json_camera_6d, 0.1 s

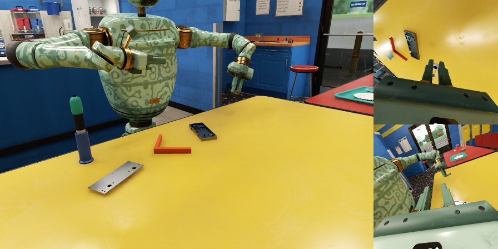R -94 -221 883, 69 -15 71, 70 36 -61, 28. L 223 -153 1186, -26 96 -14, 92 29 26, 14. Base. Camera 411, -3 -94 -35
{"right": {"position": [-0.094, -0.221, 0.883], "rotation": [0.163, -0.923, -0.349, 0.704, 0.357, -0.614], "gripper": 0.028}, "left": {"position": [0.223, -0.153, 1.186], "rotation": [-0.288, 0.063, 0.956, 0.922, 0.287, 0.259], "gripper": 0.014}, "base": [0.000, 0.000, 0.000]}

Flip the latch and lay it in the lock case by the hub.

{"right": {"position": [-0.073, -0.239, 0.894], "rotation": [0.284, -0.880, -0.380, 0.701, 0.461, -0.545], "gripper": 0.027}, "left": {"position": [0.192, -0.170, 1.155], "rotation": [-0.323, 0.204, 0.924, 0.880, 0.423, 0.214], "gripper": 0.007}, "base": [0.000, 0.000, 0.000]}
